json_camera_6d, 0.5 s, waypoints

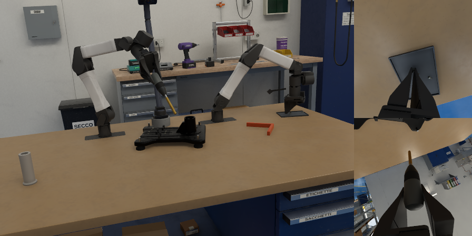R -87 -162 1425, 51 62 -59, 86 -38 34, 37. L 599 -36 1807, 8 96 26, 45 -27 85, 6. Camera 1251, -6 -96 -26
{"right": {"position": [-0.087, -0.162, 1.425], "rotation": [0.013, 0.682, 0.732, 0.860, -0.382, 0.340], "gripper": 0.037}, "left": {"position": [0.599, -0.036, 1.807], "rotation": [-0.889, -0.046, 0.455, 0.450, -0.268, 0.852], "gripper": 0.006}}

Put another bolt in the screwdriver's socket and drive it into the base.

{"right": {"position": [-0.087, -0.162, 1.425], "rotation": [0.022, 0.681, 0.732, 0.861, -0.385, 0.332], "gripper": 0.028}, "left": {"position": [0.596, -0.029, 1.805], "rotation": [-0.891, -0.048, 0.450, 0.446, -0.269, 0.854], "gripper": 0.021}}
